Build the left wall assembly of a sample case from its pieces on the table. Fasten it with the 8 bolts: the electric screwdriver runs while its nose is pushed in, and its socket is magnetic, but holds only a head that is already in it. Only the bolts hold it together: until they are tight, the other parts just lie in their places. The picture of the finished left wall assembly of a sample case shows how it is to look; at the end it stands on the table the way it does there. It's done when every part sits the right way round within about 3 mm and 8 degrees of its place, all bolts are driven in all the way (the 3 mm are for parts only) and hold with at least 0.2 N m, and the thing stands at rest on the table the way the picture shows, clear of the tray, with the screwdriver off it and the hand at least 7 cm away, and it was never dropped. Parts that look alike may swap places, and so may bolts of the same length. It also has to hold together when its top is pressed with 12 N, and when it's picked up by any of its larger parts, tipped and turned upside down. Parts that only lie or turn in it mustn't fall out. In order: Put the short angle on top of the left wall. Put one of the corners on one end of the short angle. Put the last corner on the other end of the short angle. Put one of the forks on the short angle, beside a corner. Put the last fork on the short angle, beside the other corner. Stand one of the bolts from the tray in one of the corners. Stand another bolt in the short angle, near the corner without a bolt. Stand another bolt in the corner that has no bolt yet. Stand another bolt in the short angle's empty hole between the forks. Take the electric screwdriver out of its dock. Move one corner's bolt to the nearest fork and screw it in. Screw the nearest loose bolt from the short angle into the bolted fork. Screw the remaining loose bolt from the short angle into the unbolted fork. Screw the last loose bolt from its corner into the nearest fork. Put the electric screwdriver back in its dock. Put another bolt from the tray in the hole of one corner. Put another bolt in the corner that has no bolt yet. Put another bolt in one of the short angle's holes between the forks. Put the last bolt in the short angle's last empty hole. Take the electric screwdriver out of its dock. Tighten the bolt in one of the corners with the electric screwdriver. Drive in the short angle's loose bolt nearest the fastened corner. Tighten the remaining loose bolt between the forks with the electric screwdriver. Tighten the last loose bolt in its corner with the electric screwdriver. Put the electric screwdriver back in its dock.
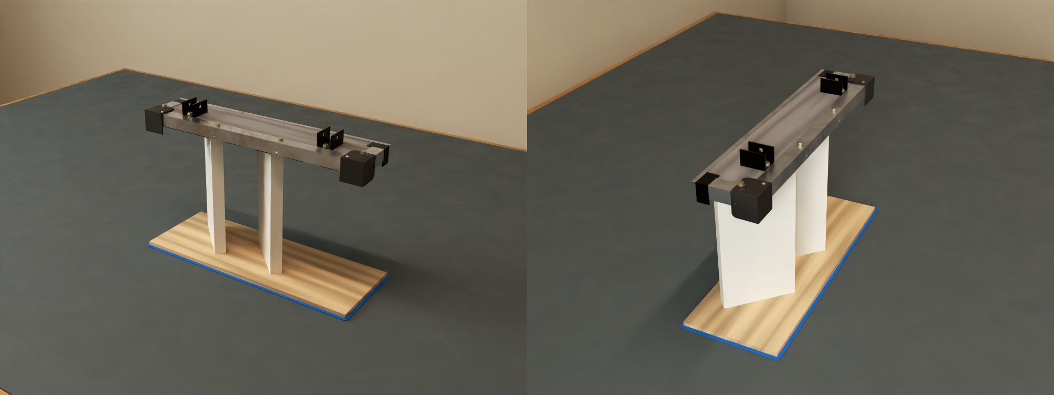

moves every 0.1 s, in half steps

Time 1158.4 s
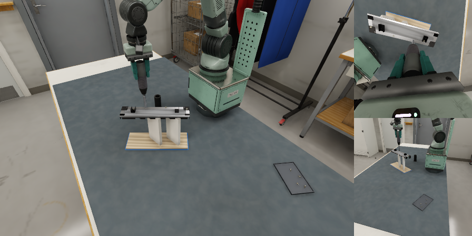C540 R465593425500600500409500459037e525500468

hold
hold
hold
hold
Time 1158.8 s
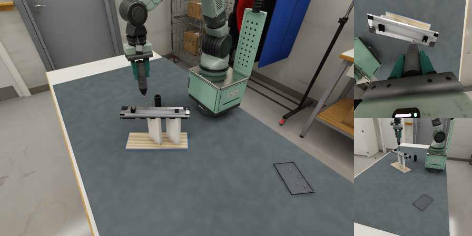C540 R465593425500600500409500459037e525500468

hold
hold
hold
R500492500
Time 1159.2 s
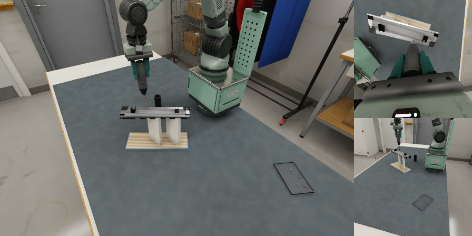C540 R465593425500600500409500459037e525500468

R499484499
R496470498500502500500
R493460495500506500500
R482466489500516500500
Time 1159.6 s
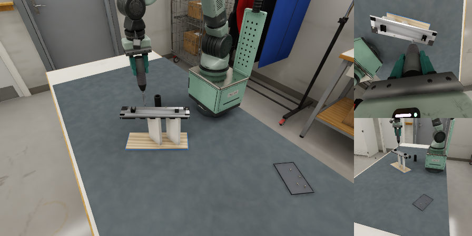C540 R464588424501600500408501461037e526500468

R471480483500526500500
R464494478500532500500
R461496478499536501500
R464498481499534501500
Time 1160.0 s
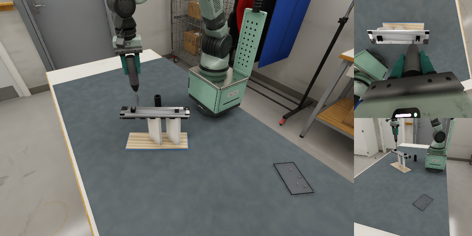C540 R457586420501600500401501484037e522502464

R470498481499528501500
R477502486501522501500
R482506489500516500500
R489510494500510500500
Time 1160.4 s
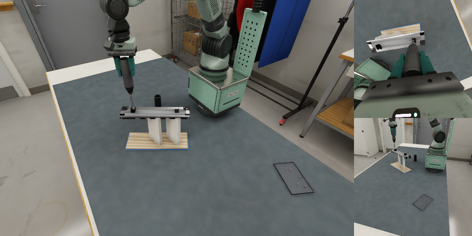C540 R453588417501600500400501498037e518505460

R494512497
R500510500
R501506501
R500502500
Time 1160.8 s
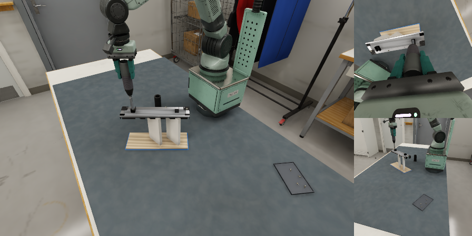C540 R452590417500600500400500500037e518506459

hold
hold
hold
hold
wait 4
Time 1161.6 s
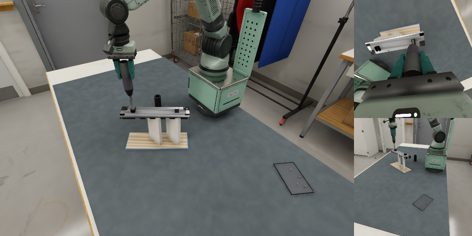C540 R452590417500600500400500499037e518506459

hold
hold
hold
hold
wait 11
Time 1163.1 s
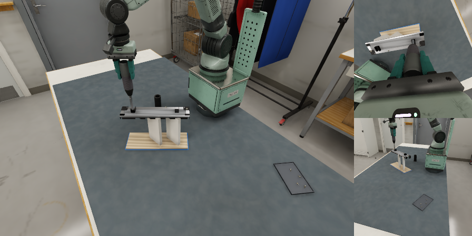C540 R452590417500600500400500499037e518506459

hold
hold
hold
hold
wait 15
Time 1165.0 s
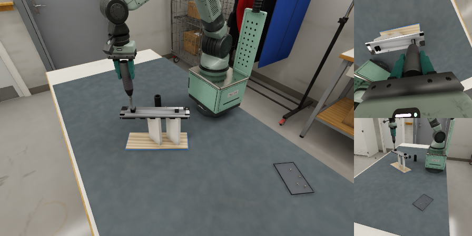C540 R452590417500600500400500499037e518506459

hold
hold
hold
hold
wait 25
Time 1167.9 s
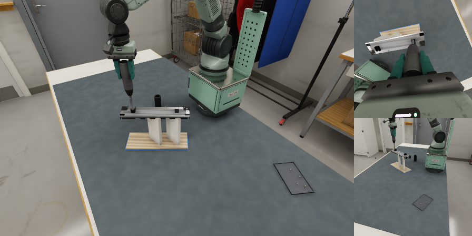C540 R452590417500600500400500499037e518506459

hold
hold
hold
hold
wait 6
